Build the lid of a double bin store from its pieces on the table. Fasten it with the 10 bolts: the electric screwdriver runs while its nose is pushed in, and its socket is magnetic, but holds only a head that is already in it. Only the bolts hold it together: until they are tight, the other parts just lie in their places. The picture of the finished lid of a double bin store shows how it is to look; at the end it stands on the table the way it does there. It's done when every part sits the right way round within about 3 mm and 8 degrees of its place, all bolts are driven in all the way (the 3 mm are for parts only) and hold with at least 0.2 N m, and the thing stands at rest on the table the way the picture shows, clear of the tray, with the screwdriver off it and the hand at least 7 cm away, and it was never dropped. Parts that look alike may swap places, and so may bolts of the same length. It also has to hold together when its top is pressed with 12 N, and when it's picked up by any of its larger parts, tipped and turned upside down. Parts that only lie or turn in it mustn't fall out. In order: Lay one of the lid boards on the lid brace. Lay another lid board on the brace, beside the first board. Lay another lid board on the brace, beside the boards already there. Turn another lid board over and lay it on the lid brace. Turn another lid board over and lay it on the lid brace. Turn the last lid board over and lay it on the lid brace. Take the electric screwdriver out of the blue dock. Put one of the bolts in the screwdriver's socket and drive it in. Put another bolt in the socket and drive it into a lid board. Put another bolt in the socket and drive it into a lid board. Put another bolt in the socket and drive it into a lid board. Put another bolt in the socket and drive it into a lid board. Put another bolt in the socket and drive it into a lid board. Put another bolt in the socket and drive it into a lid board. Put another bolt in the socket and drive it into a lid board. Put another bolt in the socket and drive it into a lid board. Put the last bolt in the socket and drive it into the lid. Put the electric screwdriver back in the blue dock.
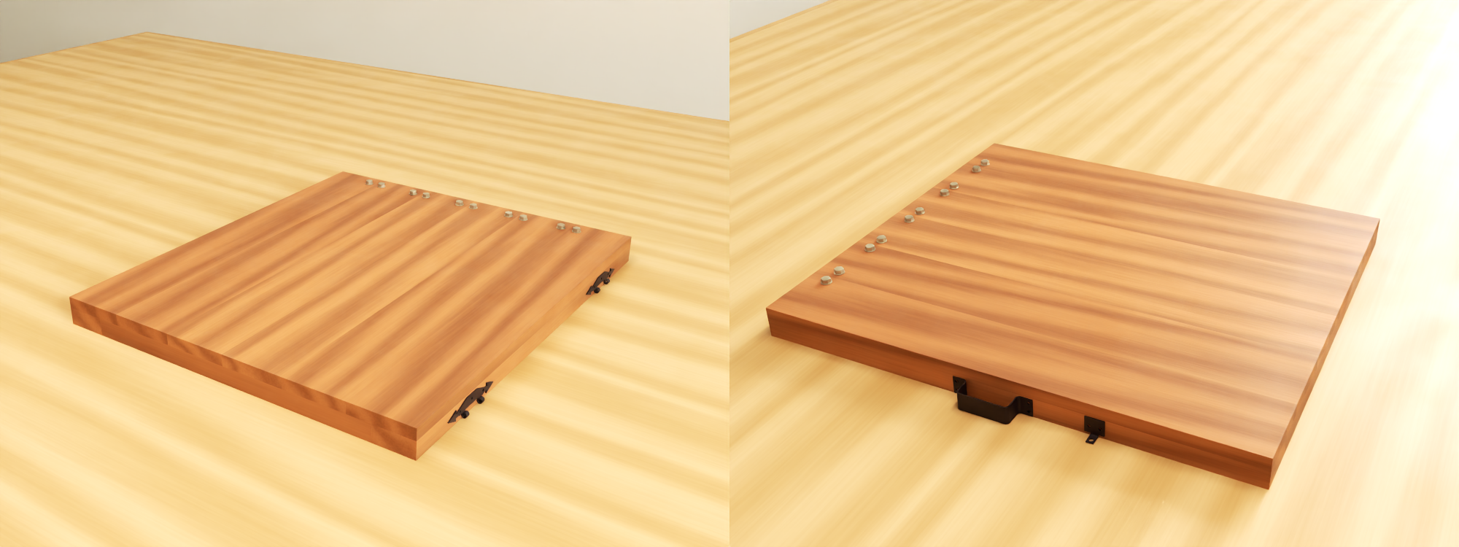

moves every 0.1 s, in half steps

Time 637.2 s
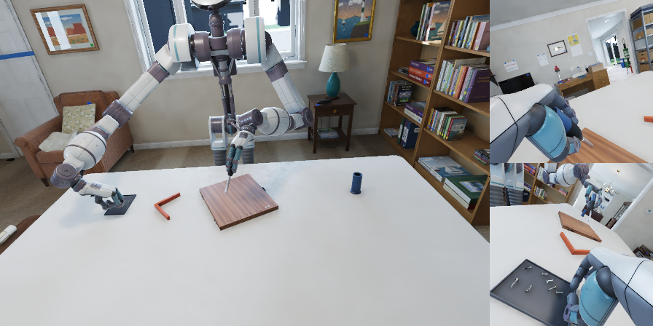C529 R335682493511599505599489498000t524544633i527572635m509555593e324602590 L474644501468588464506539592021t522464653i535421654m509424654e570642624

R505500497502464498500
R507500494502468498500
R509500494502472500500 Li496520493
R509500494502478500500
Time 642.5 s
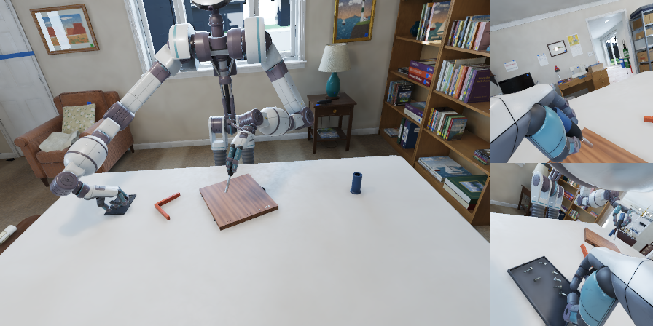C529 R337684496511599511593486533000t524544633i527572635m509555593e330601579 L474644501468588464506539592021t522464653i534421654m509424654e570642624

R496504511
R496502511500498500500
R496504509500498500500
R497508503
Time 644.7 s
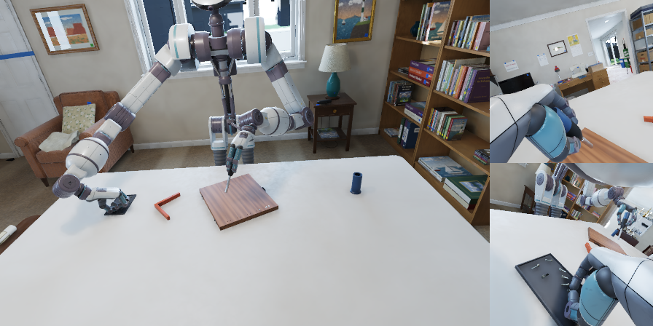C529 R336688498510599510593487534000t524548632i527569635m509555593e331602579 L474644501468588464506539592021t522464653i534421654m509424654e570642624

Rt500503501i500496501
Ri500497500
Rt500499500i500499499
Rt501502499i501496498m500500499
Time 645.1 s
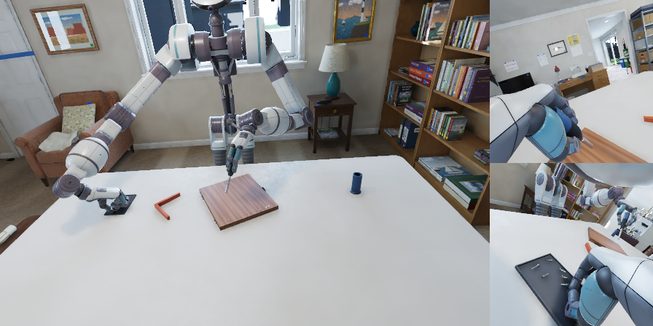C529 R336688498510599510593487534000t524550632i528567635m509555593e331602579 L474644501468588464506539592021t522464653i534421654m509424654e570642624

Rm500499496
R500500500
R500494502m500500496 Lt505469489
R500484500t500503499m500500496
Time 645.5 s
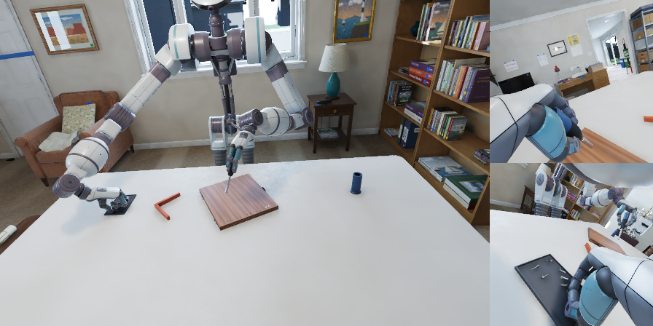C529 R337688498510599511593486534000t524550633i528566635m509554588e331602579 L474644501468588465506539592021t522464653i534421654m509424654e570642624

R500476500
R500482500m500500498
hold
hold
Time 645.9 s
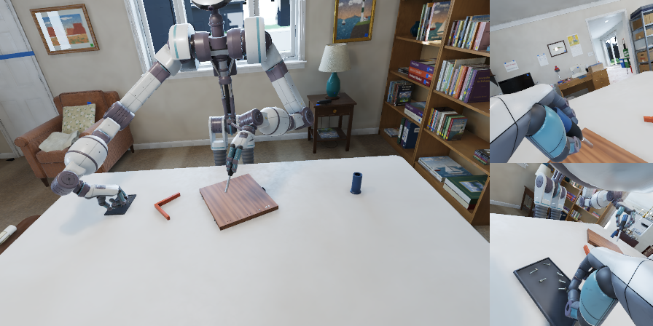C529 R337685498511599511593486534000t524550633i528566635m509554585e329602581 L474644501468588464506539592021t522464653i534421654m509424654e570642624

hold
hold
hold
Lt504469488
hold
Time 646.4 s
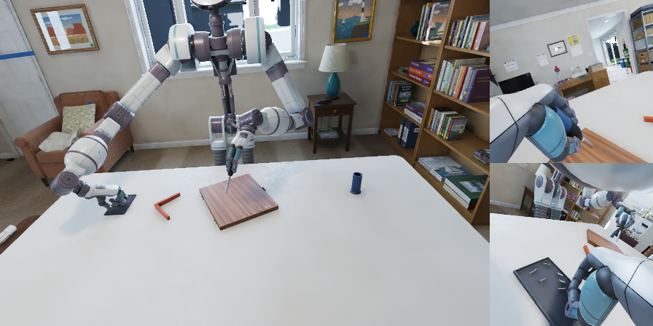C529 R337685498511599511593486534000t524550633i528566635m509554585e329602580 L474644501468588464506539592021t522464653i534421654m509424654e570642624

hold
R504498499
R510494500502502502500
R524490497505506503500
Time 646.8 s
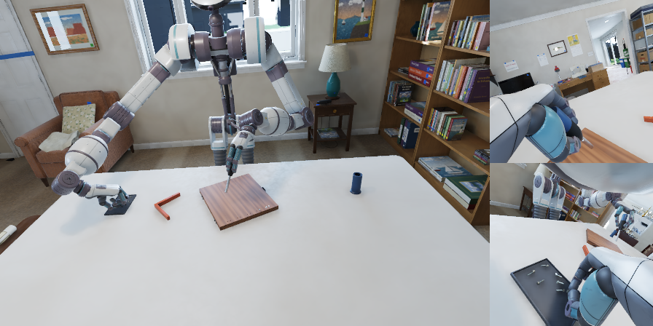C529 R338684498510599512593487533000t524550633i528566635m509554585e329602581 L474644501468588464506539592021t522463653i534420654m509424654e570642624

R538490494507510503500 Lt503469489
R554488493511514504500
R563486491515520505500
R573486489517524505500
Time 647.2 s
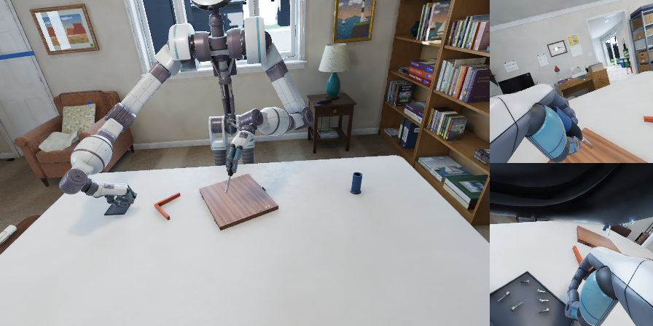C529 R350681496508598520597488520000t524550633i528566635m509554585e330604581 L474644501468588464506539592021t522463653i534421654m509424654e570642624

R579490487519526504500
R581494487519526502500
R579494487519526502500e519514492
R581496487519526502500
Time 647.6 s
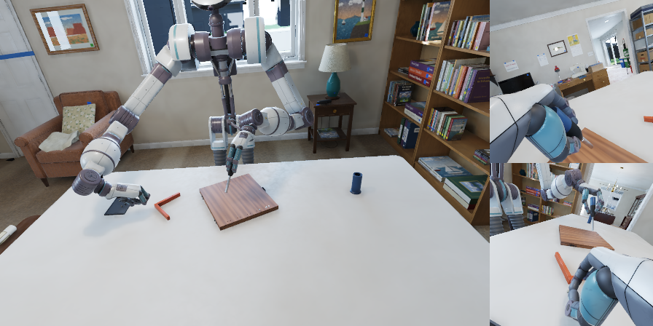C529 R368679494510594532599490499000t524550633i528566635m509554585e335607580 L474644501468588464506539592021t522463653i534421654m509424654e570642624

R581496485520526500500
R581498487520526498500
R581496487520526498500
R578496490520526498500
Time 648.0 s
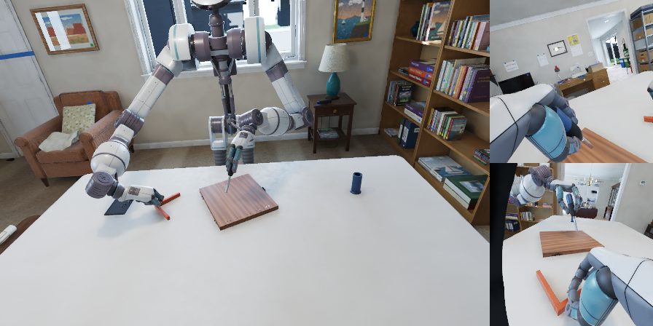C529 R386678492518588544597491478000t524550633i528566635m509554585e341611578 L474644501468588464506539592021t522463653i534421654m509424654e570642624

R578498490518528498500e518518498
R575498488518528496500
R577498488519526494500
R577498488519526492500
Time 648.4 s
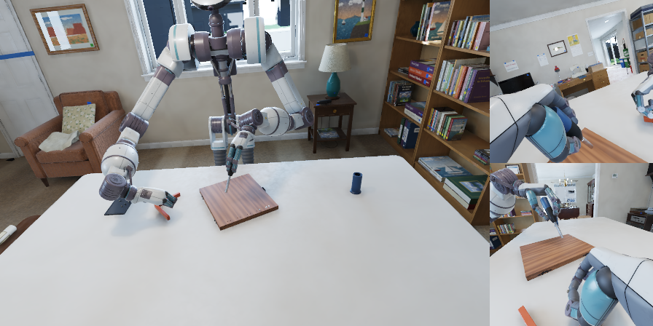C529 R403677489530580552591494458000t524550633i528566635m509554585e346616577 L474644501468588464506539592021t522463653i534421654m509424654e570642624

R578498490519526492500
R576498490517528492500
R578496490516528490500
R576498490516528488500
